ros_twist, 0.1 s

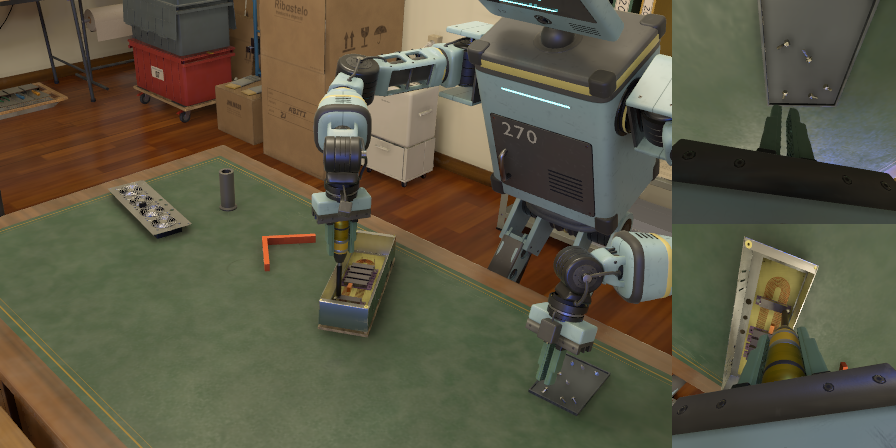R 617 -131 150, 0 0 -100, 89 -46 0, 32. L 538 322 43, 27 3 -96, 12 99 7, 8. Base. Camera 1550 775 918, -62 -62 -48, -71 70 2

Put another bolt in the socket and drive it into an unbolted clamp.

right_twist: {linear: {x: 0.000, y: 0.000, z: 0.000}, angular: {x: 0.00, y: 0.00, z: 0.00}}
right_gripper: {position: 0.000}
left_twist: {linear: {x: 0.000, y: 0.000, z: 0.000}, angular: {x: 0.00, y: 0.00, z: 0.00}}
left_gripper: {position: 0.018}
cmd_vel: {linear: {x: 0.000, y: 0.000}, angular: {z: 0.00}}
